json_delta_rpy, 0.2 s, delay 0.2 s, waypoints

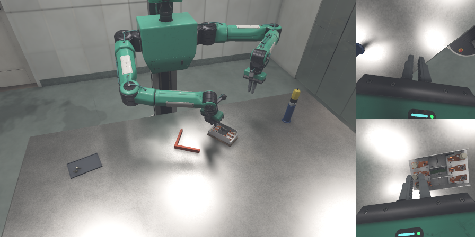R 558 137 67, -21 28 -94, 81 59 0, 14. L 434 401 153, 0 0 -100, -81 -58 1, 11. Base. Camera 1457 -287 943, -74 19 -65, 25 97 -1

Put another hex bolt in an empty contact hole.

{"right": {"position": {"x": 0.5, "y": 1.9, "z": -8.0}, "grip": 0.09}, "left": {"position": {"x": -0.1, "y": -0.7, "z": 0.3}, "rotation": {"roll": 0.4, "pitch": -0.3, "yaw": 0.4}}, "base": {"forward": 0.0, "left": -0.3, "turn_left": 0.0}}
